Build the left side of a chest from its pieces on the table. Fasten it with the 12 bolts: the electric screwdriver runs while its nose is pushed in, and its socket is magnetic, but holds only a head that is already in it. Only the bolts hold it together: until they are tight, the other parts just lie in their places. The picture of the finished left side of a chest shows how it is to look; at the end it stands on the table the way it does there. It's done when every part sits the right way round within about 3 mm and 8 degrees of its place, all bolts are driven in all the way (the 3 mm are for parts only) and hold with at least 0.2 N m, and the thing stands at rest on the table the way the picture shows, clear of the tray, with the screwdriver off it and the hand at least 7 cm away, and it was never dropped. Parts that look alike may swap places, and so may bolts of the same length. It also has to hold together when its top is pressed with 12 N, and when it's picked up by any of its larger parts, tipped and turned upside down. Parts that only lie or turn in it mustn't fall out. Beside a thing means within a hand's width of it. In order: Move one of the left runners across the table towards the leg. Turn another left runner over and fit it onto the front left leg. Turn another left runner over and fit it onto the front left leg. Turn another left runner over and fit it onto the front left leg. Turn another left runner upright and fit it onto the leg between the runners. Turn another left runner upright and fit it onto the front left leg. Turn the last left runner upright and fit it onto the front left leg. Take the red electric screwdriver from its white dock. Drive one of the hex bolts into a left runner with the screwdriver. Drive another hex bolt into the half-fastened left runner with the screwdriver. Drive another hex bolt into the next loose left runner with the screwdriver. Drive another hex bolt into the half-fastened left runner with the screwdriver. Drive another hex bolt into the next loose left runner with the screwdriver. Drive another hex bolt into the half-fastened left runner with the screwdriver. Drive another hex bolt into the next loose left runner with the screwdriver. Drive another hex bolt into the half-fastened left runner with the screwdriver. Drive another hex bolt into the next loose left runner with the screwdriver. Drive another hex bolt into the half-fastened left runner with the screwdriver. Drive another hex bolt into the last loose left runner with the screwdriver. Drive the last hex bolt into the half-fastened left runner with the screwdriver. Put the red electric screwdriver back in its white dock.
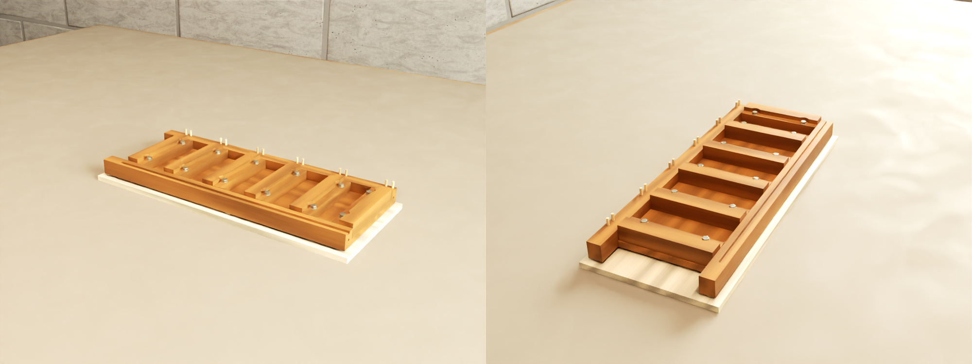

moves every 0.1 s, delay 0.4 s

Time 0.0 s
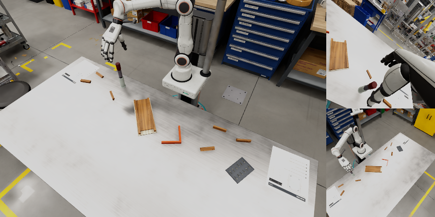C551 R422688524499600499450499414137t521485675i530648677m506649678r482650673l460647646e533609532

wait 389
Ri498500500m500486500r500495501
Ri495500500m500451489r500467498l502483507
Ri493500499m502422457r502419471l506440504
Ri494500499m503431436r503416436l510412472
Rm503464446r503447427l508430436
Rr501486451l503469439
Rm500497490r501500481l501497468
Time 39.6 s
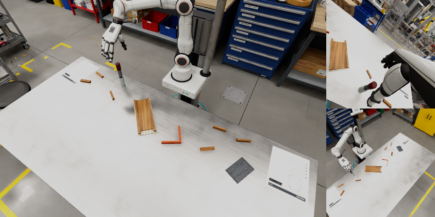C551 R422688524499600499450499414126t521485675i527648677m505615673r482628673l461637651e533609532

Rm500500493r500501495l500501490
Rr501500498l501501496
Rr500500499l501500497
Rl501501498
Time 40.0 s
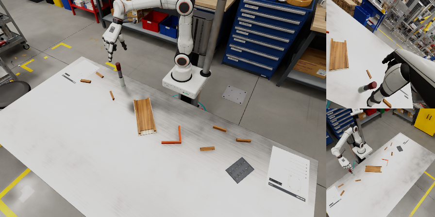C551 R422688524499600499449499414100t521484675i522648676m508562611r485557597l469554591e533609532

hold
hold
hold
hold
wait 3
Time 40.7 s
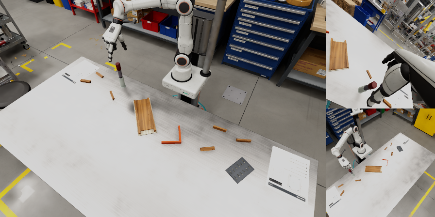C551 R422688524499600499450499414100t521484675i522648676m508562605r486557594l470556585e533609532

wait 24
R500499500
R500491499
R498483498500502500500t500502501i499491502
R493481495500506500500t500507501i499488502
R487485492501510500500t500512502
R481497490501514500500t500506502i500495501
R478509488501517501500t500512503i501487502m501499497r500500497l500500498
R478517488501518501500t500522504i501473502m501500495r500500496l500500496
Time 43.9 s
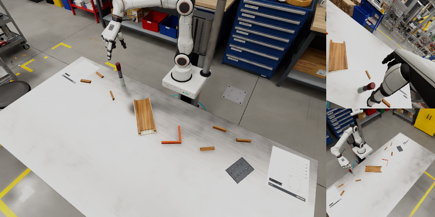C551 R421684524499600499447499415097t521485675i521643677m508562605r486557594l470556585e534609532

R480520488501518501500t501534503i502463500r500500496l501500496
R481521490501518502500t501529500i502472498m500500495r500500496l501501496
R481520491501518502500t500484496i499525498m500500505r500500503l500500503
R483520493502518502500i498535499r500500503l500500503
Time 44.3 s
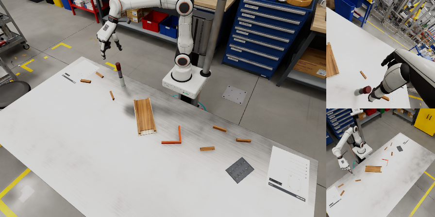C551 R412684519500600501430501429077t522498679i521629679m509562604r486557593l470556584e533609532

R484520494502518502500l500499504
R486521494501518502500r500500502
R487521495501518501500t500498499
R488521496502518501500
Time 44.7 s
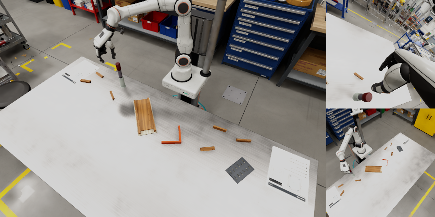C551 R404693515501600502413502451053t522515680i522617680m509562602r486557591l470556582e530610532

R489521496502517501500
R490522496502517502500
R491524496502517501500
R494525496502517501500
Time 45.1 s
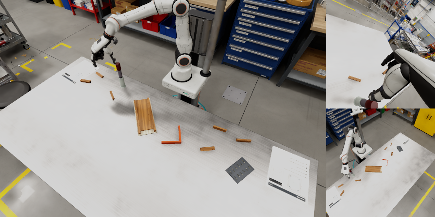C551 R397702513502600503403503477080t521498677i521635678m509562606r486557594l470555584e526610531

R496526496502517501500
R497526496502518501500
R497525496502518501500
R499525496502518500500
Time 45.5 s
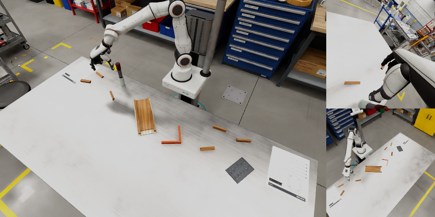C551 R392712511503600504400503503080t521498676i521635678m509562606r486557594l470555584e520611529

R500525496502518500500
R501525495502518500500
R503524495502517500500
R505523494502517500500
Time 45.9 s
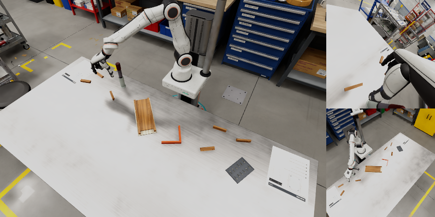C551 R391723509504600505405502530080t521498676i521635678m509562606r486557594l470555584e512613525

R507523493502518500500
R508524492502518500500
R509524492502517500500
R511523491502517500500
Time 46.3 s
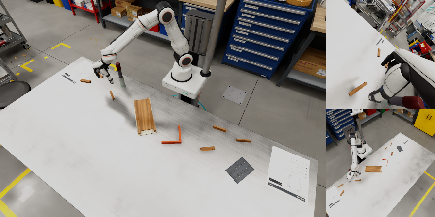C551 R391734506506600505416502555080t521498676i521635678m509562606r486557594l470555584e503617520

R512522489501517500500
R511521490501515499500
R509518492501512499500
R507516494500509499500
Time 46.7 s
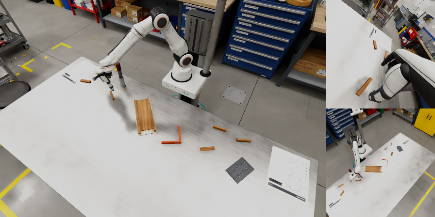C551 R394745503507600506435500576080t521498676i521635678m509562606r486557594l470555584e495622514

R504514497500505500500
R503510499500502500500
R502506500
R501503500
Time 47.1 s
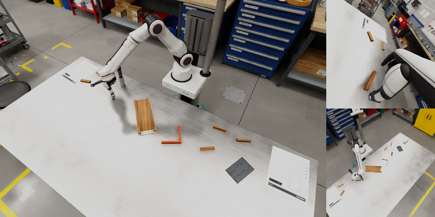C551 R398754499508599506453499588080t521498676i521635678m509562606r486557594l470555584e489628507

hold
hold
hold
hold
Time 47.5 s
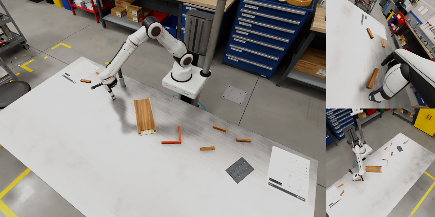C551 R399758498509599506455499590080t521498676i521635678m509562606r486557594l470555584e486631505

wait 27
R501502501
R500507501
R500512501
R500514501
R500512501
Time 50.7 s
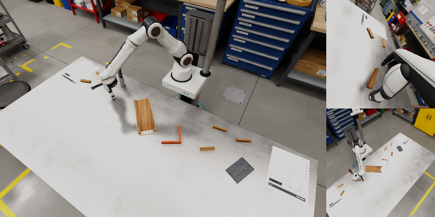C551 R399758498509599506455499589080t521498676i521635678m509562606r486557594l470555584e486631505

R500509501
R500507501
R500505501
R501503501
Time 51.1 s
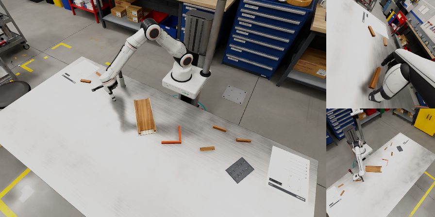C551 R398764498509599506455499589080t521498676i521635678m509562606r486557594l470555584e484633505

hold
hold
hold
hold
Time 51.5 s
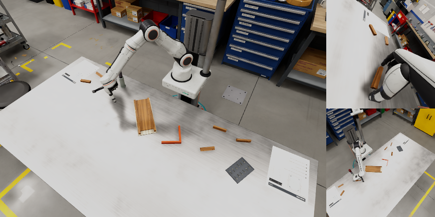C551 R398767498509599506455499589080t521498676i521635678m509562606r486557594l470555584e482634504

Rt500503500i500498500
Rt500509500i500493500
Rt500513500i500488500
Rt500513500i500488500
Rt500512500i500488500
Rt500511499i500489498
Rt500503500i501496500m500500499r500500499
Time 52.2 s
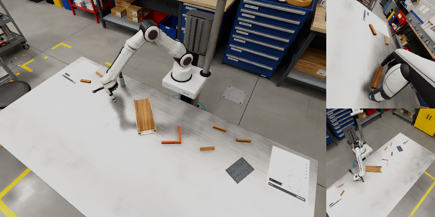C551 R398767498509599506455499589075t522501677i521632678m509562606r486557594l470555584e482635504

Rt500508500i501492500m500500495r500501496l501501497
Rt500514500i501486501r500500496l501501496
Rm500500495r500500496
Rt501517499i501483499m500500496r500500496l501501496
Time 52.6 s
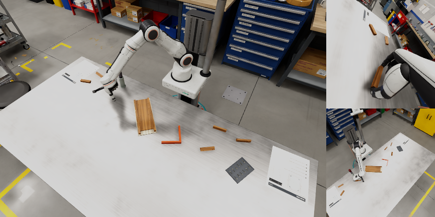C551 R398767498509599506455499589058t522512676i521621678m509562606r486557594l470555584e482635504

Rm500500496r500500496
Rm500500496r500501496l501501497
Rm500500496r500501496l500501497
Rm500500496r500501496l500501497
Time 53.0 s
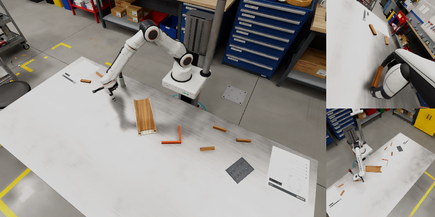C551 R398767498509599506455499589057t521513676i521620678m509562600r486557589l470556580e482635504

Rm500500496r499501496l500501497
Rm500500496r499501497l500501497
Rm500501496r499501497
Rr500502498l500501498
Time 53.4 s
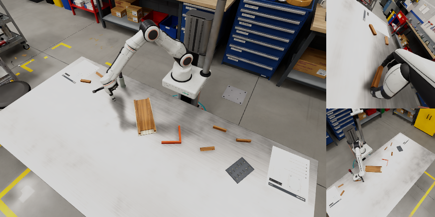C551 R398767498509599506455499589057t521513676i521620678m509562595r486558585l470558577e482635504

hold
Rr500502499
Rm500501500
hold
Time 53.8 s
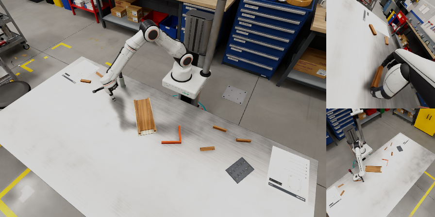C551 R398767498509599506455499589057t521513676i521620678m509563590r486559581l469559573e482635504

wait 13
R500498500
R499491499500501500500
R496483498
R490478493
R484479489500501500500
R479482487500502500500
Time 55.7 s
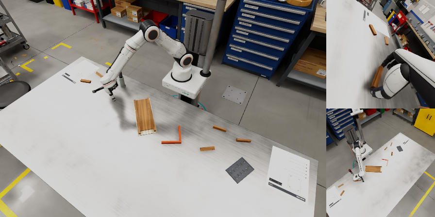C551 R398767498509599506455499590058t521513676i521620678m509564589r486561579l469560572e482635504

R476485486500502500500
R475487484500502500500
R476489483500503501500
R479491482500506502500t502517499
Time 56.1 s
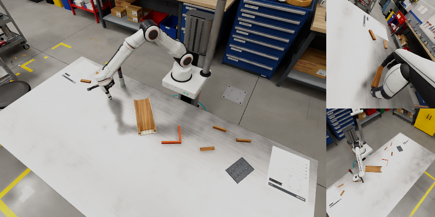C551 R392758495509599506457499590058t521513676i521620678m509564589r486561579l469560572e482634504

R486493482499510503500
R505494489499513504500
R525494498499514504500
R540494508499512504500t500517499
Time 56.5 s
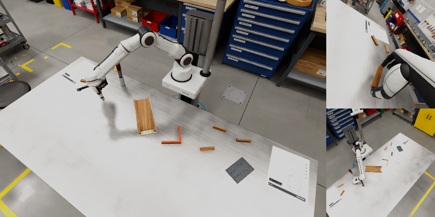C551 R381753487509599505462498592058t521513676i521620678m509564589r486561579l469560572e476642500

R548496515499509502500
R549496519499508501500
R547495521500508501500
R547496522500508500500
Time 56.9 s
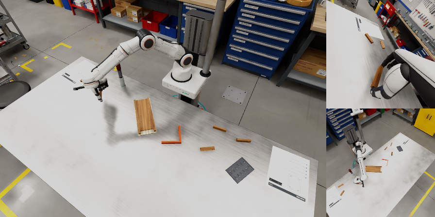C551 R388750485503600503482498598058t523513677i521620678m509564589r486561579l469560572e478641498

R546498522500507500500
R541498520501506500500
R534497517501504500500
R527498515
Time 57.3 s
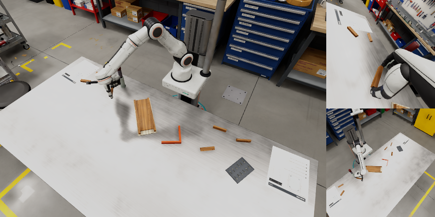C551 R408749493500600501494499600058t522513677i521620678m509564589r486561579l469560572e491628504

R523500515
R522500515
R522500514
R522500515
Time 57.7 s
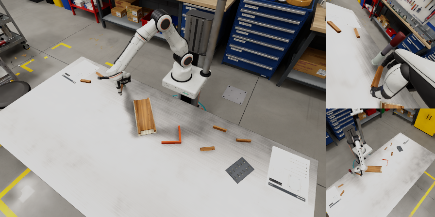C551 R422748499499600501500499600058t522513677i521620678m509564589r486561579l469560572e498622508

R521501515
R518500512
R514500510
R510500507t500517499
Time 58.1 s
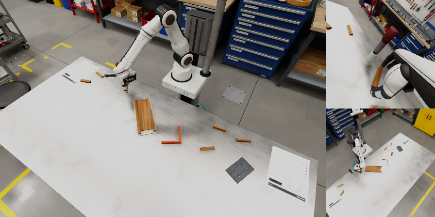C551 R432749506499600501500499600058t522513677i521620678m509564589r486561579l469560572e505618512

R506500504500501499500
R503499502
hold
hold
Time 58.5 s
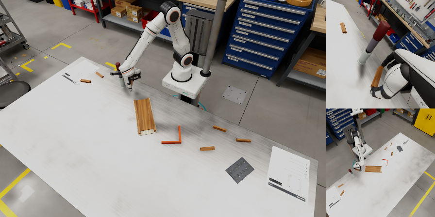C551 R439749511499600501500499600058t522513677i521620678m509564589r486561579l469560572e511615516

hold
hold
hold
hold
hold
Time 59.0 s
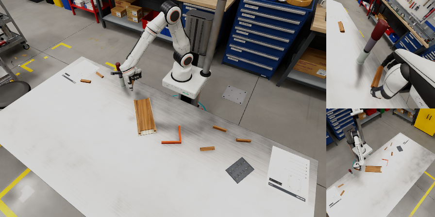C551 R440749511500600501501499600058t522513676i521620678m509564589r486561579l469560572e511614517

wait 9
R500501499500501500500
R497504498500503499500
R493509497500506498500
R489513495499510497500
R487516494499512496500
R487517494499513496500
R489516495499511496500
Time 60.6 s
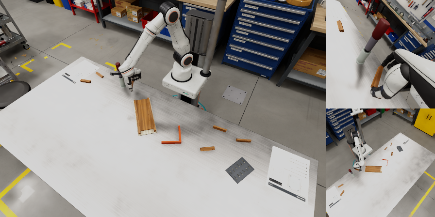C551 R439750511501600501504499600058t522513676i521620678m509564589r486561579l469560572e510615516

R492512496499508497500
R494510497499505499500
R496510498499504500500
R498510499500503500500
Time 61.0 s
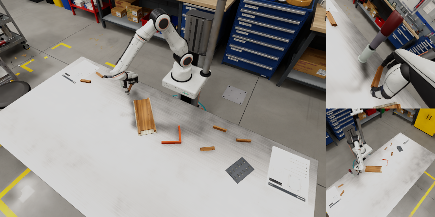C551 R434758508508600500523499597058t522513676i521620678m509564589r486561579l469560572e497622511

R498509500500502500500t500517499
R499508500
R500507500499500500500
R501504500
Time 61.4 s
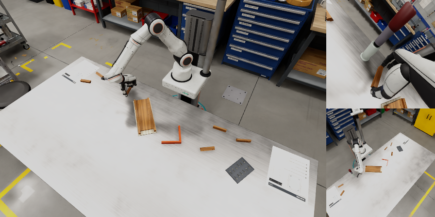C551 R431764507510599499531498595058t522513676i521620678m509564589r486561579l469560572e488628508

hold
hold
hold
hold
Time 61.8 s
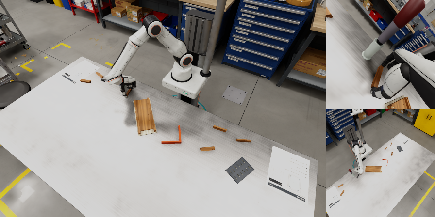C551 R430767507510599498532499595058t522513676i521620678m509564589r486561579l469560572e486630507

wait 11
Rt500510500i501490500
Rt500502500i500498500
Rt500499500i500501500
Rt500499500i500502500
Rt500498500i500502500
Rt500498500i500502500
Rt500493500i500506500m500499505r500499502l501498503
Rt500489500i500511500m500498510r500499505l500498505
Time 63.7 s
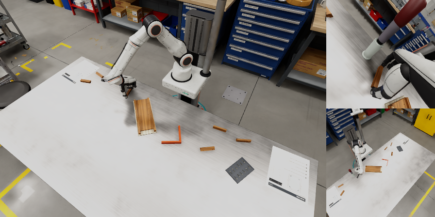C551 R430767507510599498532499595060t521512677i521621678m509564589r486561579l469560572e486630507

Rt500490500m500497511r500496507l501497508
Rm500499510r500498508l500499506
Rr500499506l500500504
Rm500501504r500501505l500500502
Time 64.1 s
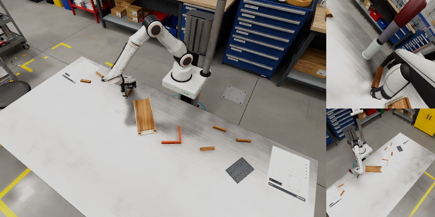C551 R430767507510599498532499595065t521509677i521624678m509564590r486560580l469559572e486630507

Rr500500503l500500502
Rr500500503l501500502
Rl501500502
Rr500500502
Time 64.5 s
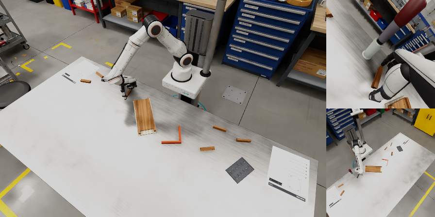C551 R430767507510599498532499595078t521499677i521634678m509562603r486557589l469557580e486630507

Rl500499501
Rl500499501
hold
Rm500500501
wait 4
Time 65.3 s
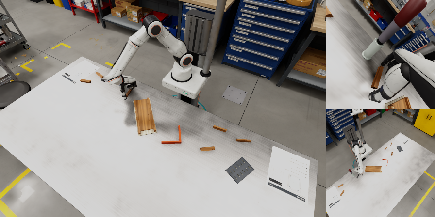C551 R430767507510599498532499595078t521499677i521634678m509562606r486557594l469556584e486630507

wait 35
R501494500
R501486501
R501475501
R501465500
R501458500
R501454501
R501453501
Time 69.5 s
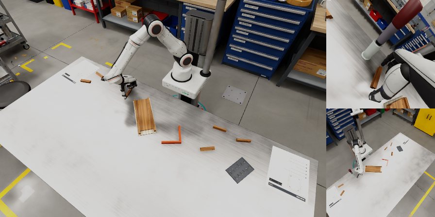C551 R430764507510599498532499595078t521499677i521634678m509562606r486557594l469556584e488628508

R501453500
R501454499
R502455499
R501454500
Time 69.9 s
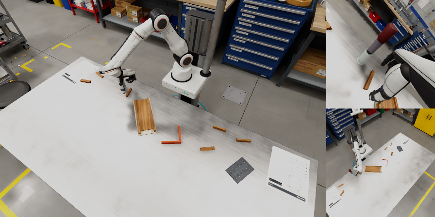C551 R431747507510599497531499595078t521499677i521634678m509562606r486557594l469556584e496622512

R500454501
R499460501
R499468500
R499476500
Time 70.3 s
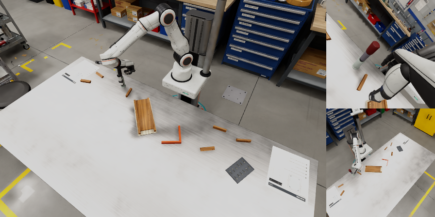C551 R431726506510599497532499595078t521499677i521634678m509562606r486557594l469556584e505617516

R500483500
R500489500
R500493499
R500496500
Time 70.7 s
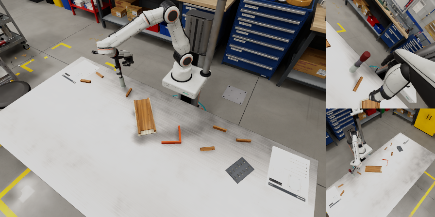C551 R431709507510599497531499595078t521499677i521634678m509562606r486557594l469556584e510615519

hold
hold
hold
hold
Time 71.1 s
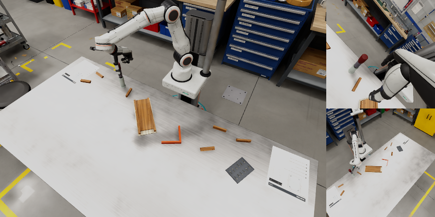C551 R431703506510599498532499595078t521499677i521634678m509562606r486557594l469556584e510614519

B500499500
B498492500
B496482500
B494470500
B492460501
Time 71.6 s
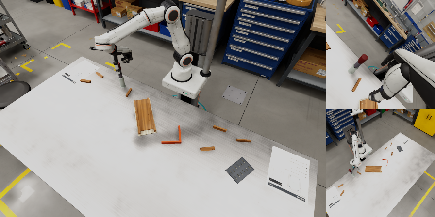C551 R431703507510599498532499595078t521499677i521634678m509562606r486557594l469556584e510614519

B490452501
B489446501
B488441501
B487437501
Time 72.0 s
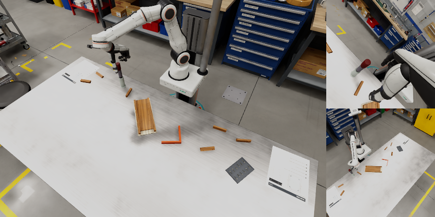C551 R424703513510599498531499595078t521499677i521634678m509562606r486557594l469556584e505614524

B487437500
B488438501
B489442501
B489447501
